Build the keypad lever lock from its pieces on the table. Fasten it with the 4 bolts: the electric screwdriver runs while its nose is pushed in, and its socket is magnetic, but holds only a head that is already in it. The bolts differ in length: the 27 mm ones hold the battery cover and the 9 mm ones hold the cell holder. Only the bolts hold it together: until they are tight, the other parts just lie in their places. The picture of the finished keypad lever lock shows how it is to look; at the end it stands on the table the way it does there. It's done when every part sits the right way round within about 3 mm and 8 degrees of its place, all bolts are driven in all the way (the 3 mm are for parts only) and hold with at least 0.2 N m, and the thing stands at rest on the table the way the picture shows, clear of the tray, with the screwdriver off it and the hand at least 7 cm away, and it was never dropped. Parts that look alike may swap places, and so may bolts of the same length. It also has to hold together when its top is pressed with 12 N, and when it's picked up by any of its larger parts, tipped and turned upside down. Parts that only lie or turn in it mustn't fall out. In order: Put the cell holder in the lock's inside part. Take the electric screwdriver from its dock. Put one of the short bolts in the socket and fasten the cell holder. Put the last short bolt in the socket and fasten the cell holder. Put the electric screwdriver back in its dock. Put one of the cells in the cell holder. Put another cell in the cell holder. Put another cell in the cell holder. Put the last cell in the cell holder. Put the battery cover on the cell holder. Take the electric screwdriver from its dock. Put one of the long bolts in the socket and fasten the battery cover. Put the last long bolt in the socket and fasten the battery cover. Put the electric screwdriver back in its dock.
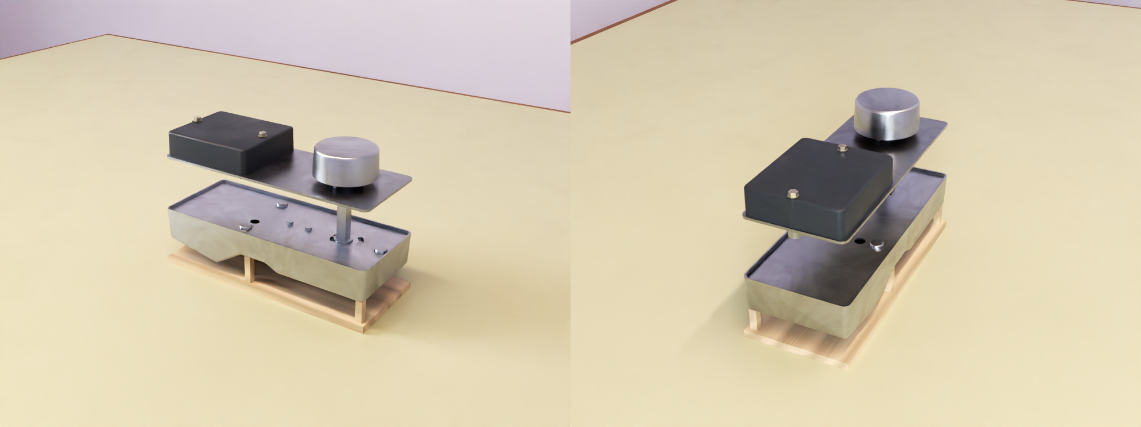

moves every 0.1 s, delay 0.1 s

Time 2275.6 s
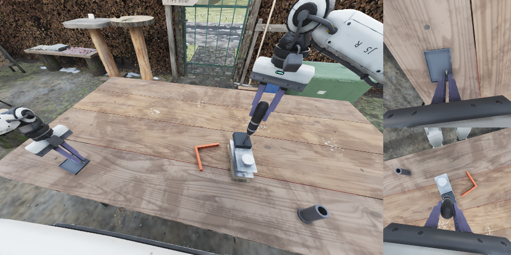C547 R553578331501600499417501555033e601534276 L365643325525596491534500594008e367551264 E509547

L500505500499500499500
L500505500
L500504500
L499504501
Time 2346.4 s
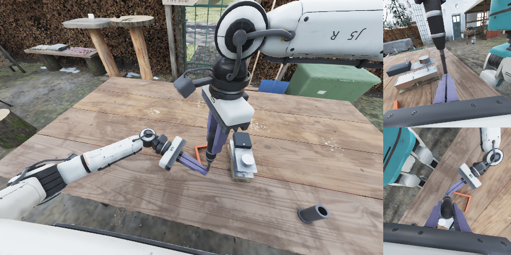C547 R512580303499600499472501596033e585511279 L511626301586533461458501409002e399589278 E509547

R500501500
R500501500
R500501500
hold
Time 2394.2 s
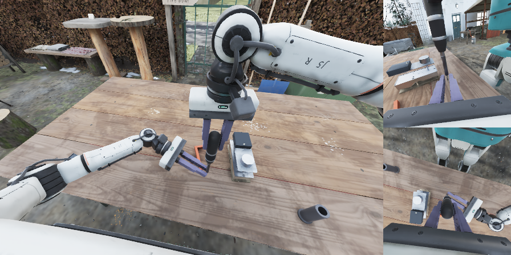C547 R511581302501600499400501507033e584529284 L511626301586533461458501409014e399589279 E509547

R500498500e500494499 L498500500
L495500502
Re500490498 L490500504
R500498500 L484499507e492492500
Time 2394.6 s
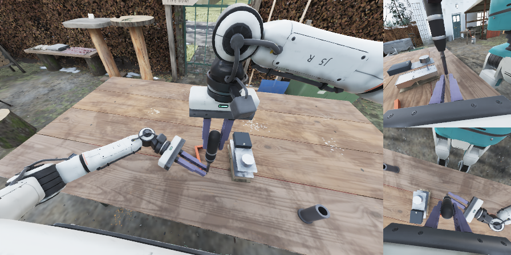C547 R511581302501600499400501507033e584526284 L509625302586533461458501409014e398588278 E509547

R500497500 L476495510
R501498500 L471490513502500503500
R503497501 L469485517504500509500
R505494504500501500500 L471480522507500515500
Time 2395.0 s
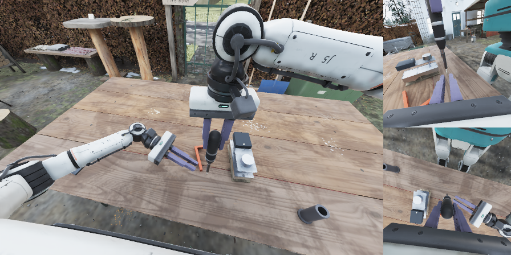C547 R511581302501600499400501507033e585526284 L497621308584540463459502409014e392581279 E509547

R509491508500502500500 L476478525510500522500
R512489512500503500500 L481478525512501528500
R515487516500504500500 L484478525513501531500
R516486518500505500500e506489495 L485478525514500533500
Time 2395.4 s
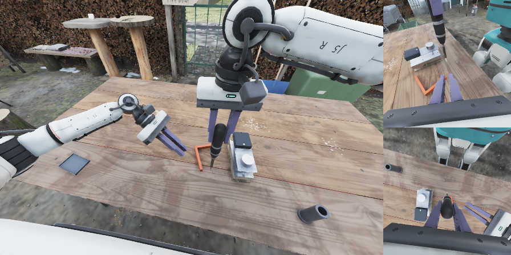C547 R517576308501600498401501512033e587524282 L487610321556579475458501409014e391565289 E509547

R517486520501506500500e506482493 L485477526515500533500
R517486520501506499500 L487475528514500532500
R517487519501507500500 L490476527513500529500
R518488519501507500500 L493482524511500525500
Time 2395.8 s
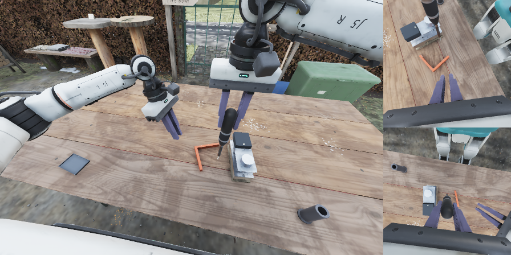C547 R525570317501600499403501522033e589519280 L482599333514599494458501409014e405548303 E509547

R519488519500507500500 L495492518508500518500
R519489519500507500500 L497501512505500511500
R519491520501508500500 L498508506
R519492521501508499500e500491497 L500510501501500501500
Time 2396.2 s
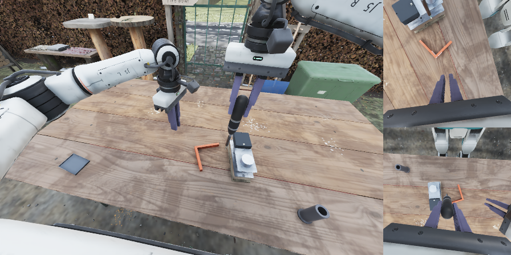C547 R534566326501600499406501534033e591518279 L480600338499600500458500409014e414544306 E509547

R518492520500507499500e497485496 L500507500
R517492520500507500500 L500503499
R519492520501507500500
R520493520501507500500
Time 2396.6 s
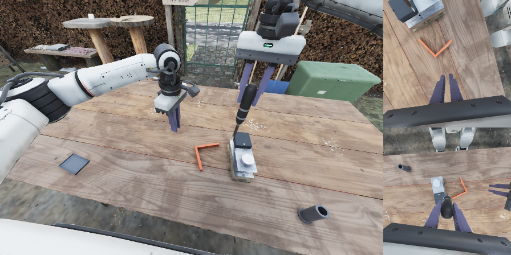C547 R542563335501600499410501544033e590514278 L481601338499600501458501409014e414545306 E509547

R519494520501507500500 L501500500
R518496520501506499500
R518499519500506499500
R516502517500505500500
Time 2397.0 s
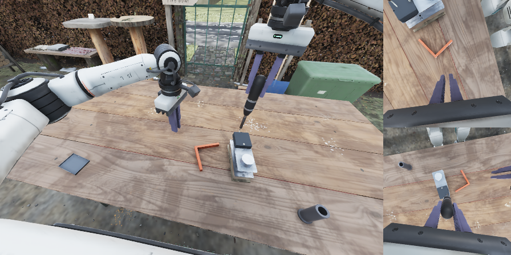C547 R549562343501600499414502551033e587514280 L481601338499600501458501409014e414545306 E509547

R514505515501504500500
R510508511501503500500
R506509505
R503509502
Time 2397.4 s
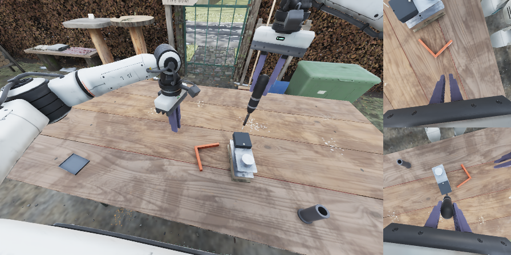C547 R554566348501600499416501555033e586516281 L481601338499600501458501409014e414545306 E509547

R502506500
R501504499
R500502499
R499501500
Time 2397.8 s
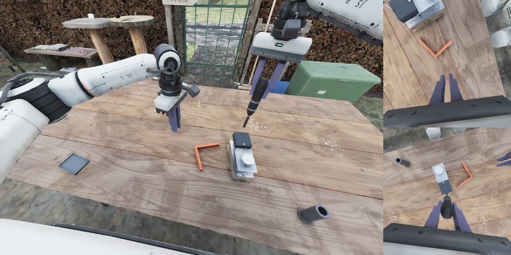C547 R555568348501600499416501555033e587517280 L481601338499600501458501409014e414545306 E509547

hold
hold
hold
hold
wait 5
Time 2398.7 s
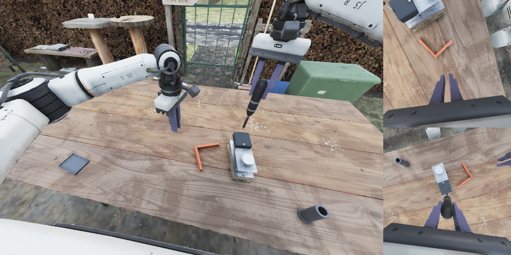C547 R555568348501600499416501555033e587517281 L481601338499600501458501409014e414545306 E509547

hold
hold
hold
hold
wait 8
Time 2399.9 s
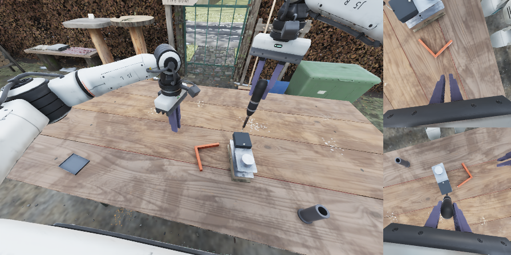C547 R555568348501600499416501555033e587517281 L481601338499600501458501409014e414545306 E509547

hold
hold
hold
hold
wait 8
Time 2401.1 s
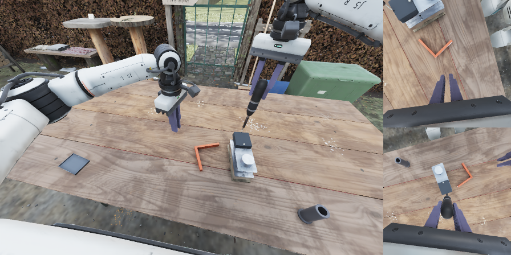C547 R555568348501600499416501555033e587517281 L481601338499600501458501409014e414545306 E509547

hold
hold
hold
hold
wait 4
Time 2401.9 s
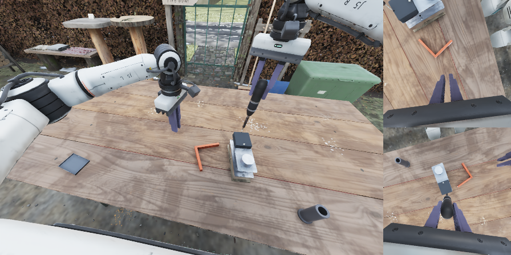C547 R555568348501600499416501555033e587517281 L481601338499600501458501409014e414545306 E509547

hold
hold
hold
hold
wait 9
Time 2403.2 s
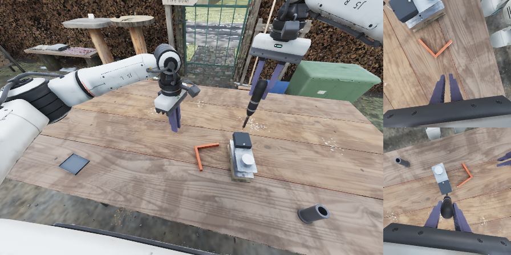C547 R555568348501600499416501555033e587517281 L481601338499600501458501409014e414545306 E509547

hold
hold
hold
hold
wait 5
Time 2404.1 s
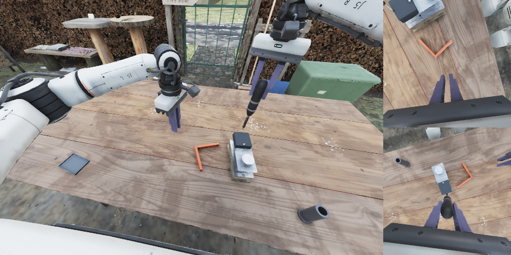C547 R555568348501600499416501555033e587517281 L481601338499600501458501409014e414545306 E509547

hold
hold
hold
hold
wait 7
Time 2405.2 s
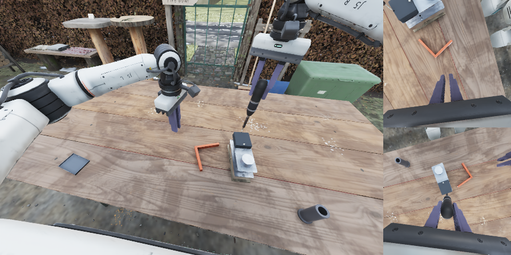C547 R555568348501600499416501555033e587517281 L481601338499600501458501409014e414545306 E509547

hold
hold
hold
hold
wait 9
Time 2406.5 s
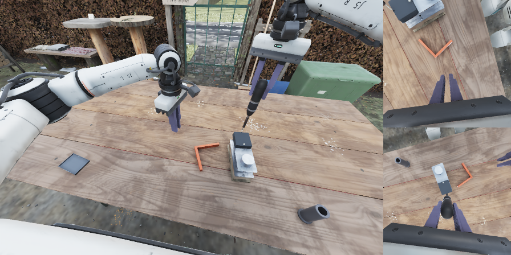C547 R555568348501600499416501555033e587517281 L481601338499600501458501409014e414545306 E509547

hold
hold
hold
hold
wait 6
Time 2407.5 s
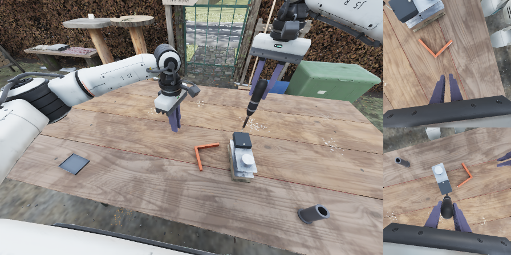C547 R555568348501600499416501555033e587517281 L481601338499600501458501409014e414545306 E509547

hold
hold
hold
hold
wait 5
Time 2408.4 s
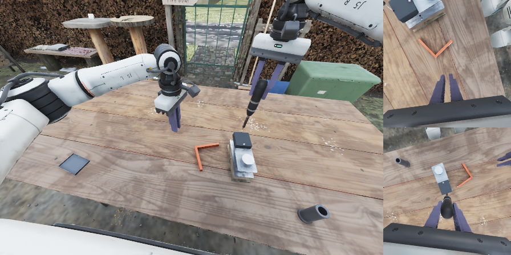C547 R555568348501600499416501555033e587517281 L481601338499600501458501409014e414545306 E509547

hold
hold
hold
hold
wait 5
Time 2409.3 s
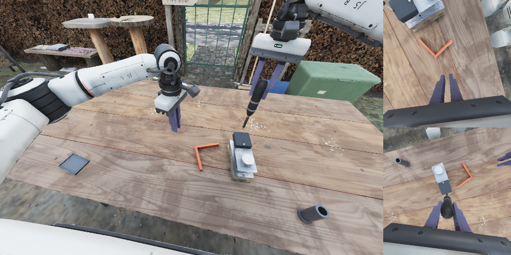C547 R555568348501600499416501555032e587517281 L481601338499600501458501409014e414545306 E509547

hold
hold
hold
hold
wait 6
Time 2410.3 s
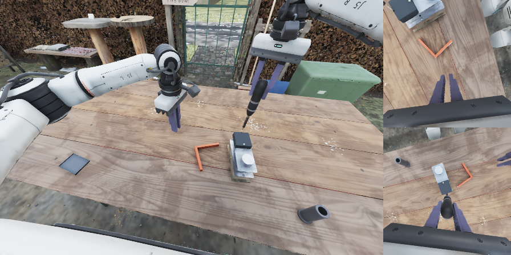C547 R555568348501600499416501555032e587517281 L481601338499600501458501409014e414545306 E509547

hold
hold
hold
hold
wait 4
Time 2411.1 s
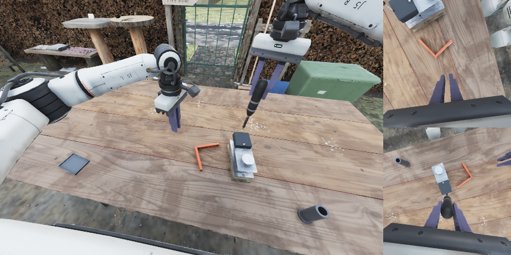C547 R555568348501600499416501555032e587517281 L481601338499600501458501409014e414545306 E509547

hold
hold
hold
hold
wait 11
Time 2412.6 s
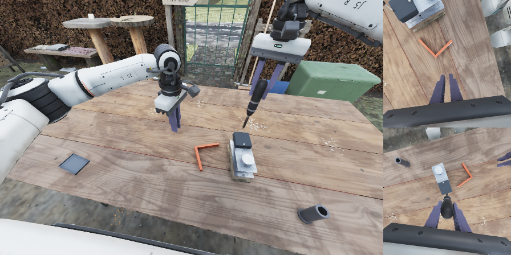C547 R555568348501600499416501555032e587517281 L481601338499600501458501409014e414545306 E509547

hold
hold
hold
hold
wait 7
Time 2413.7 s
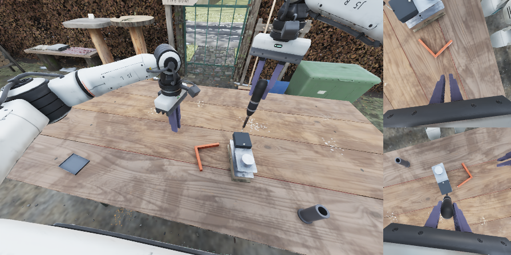C547 R555568348501600499416501555032e587517281 L481601338499600501458501409014e414545306 E509547

hold
hold
hold
hold
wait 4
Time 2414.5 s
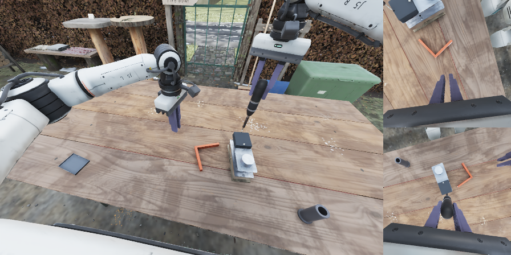C547 R555568348501600499416501555032e587517281 L481601338499600501458501409014e414545306 E509547

hold
hold
hold
hold
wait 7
